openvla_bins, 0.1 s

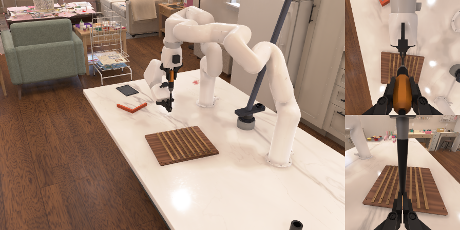R -22 -41 1806, 42 73 -54, -89 21 -41, 2. L -6 -201 1691, -4 87 50, 89 -20 42, 27. Camera 1740, 2 -87 -49

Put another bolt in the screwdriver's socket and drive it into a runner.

128 128 128 128 128 128 0 128 128 128 129 110 118 3
